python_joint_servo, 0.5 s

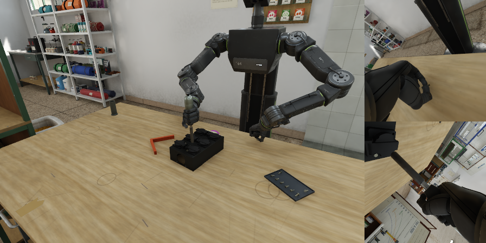R joints 56 19 -66 71 -5 -24 -29, 735 -39 220, 97 -22 -14, 20 97 -15, 0, tips 31 55 85, 17 28 62, 5 26 63, -7 23 60, -18 23 59. L joints 49 50 -81 96 100 -65 -93, 378 164 24, 3 -2 -100, 59 81 0, 0, tips 15 -33 90, 16 -45 91, 6 -36 57, -8 -35 50, -18 -34 45. Torso joints 752. Base. Camera 1338 426 577, -72 -55 -42, -59 81 -5
right.servo_j([0.971, 0.330, -1.148, 1.246, -0.088, -0.410, -0.506])
right.gripper.move(0.000)
right.move_thumb(0.031, 0.055, 0.085)
right.move_index(0.017, 0.028, 0.062)
right.move_middle(0.005, 0.026, 0.063)
right.move_ring(-0.007, 0.023, 0.060)
right.move_little(-0.018, 0.023, 0.059)
left.servo_j([0.859, 0.865, -1.414, 1.671, 1.746, -1.143, -1.620])
left.gripper.move(0.000)
left.move_thumb(0.015, -0.033, 0.090)
left.move_index(0.016, -0.045, 0.091)
left.move_middle(0.006, -0.036, 0.057)
left.move_ring(-0.008, -0.035, 0.050)
left.move_little(-0.018, -0.034, 0.045)
torso.move(0.752)
base.move(0.000, 0.000, 0.000)

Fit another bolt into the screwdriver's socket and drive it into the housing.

right.servo_j([1.041, 0.424, -1.296, 1.517, 0.248, -0.506, -0.528])
right.move_thumb(0.029, 0.058, 0.084)
right.move_index(0.018, 0.037, 0.045)
right.move_middle(0.004, 0.038, 0.047)
right.move_ring(-0.008, 0.036, 0.042)
right.move_little(-0.018, 0.033, 0.039)
left.servo_j([0.658, 1.012, -1.354, 1.908, 1.456, -0.553, -1.481])
left.move_thumb(0.015, -0.034, 0.089)
left.move_index(0.016, -0.043, 0.089)
left.move_middle(0.005, -0.036, 0.057)
left.move_little(-0.017, -0.034, 0.045)
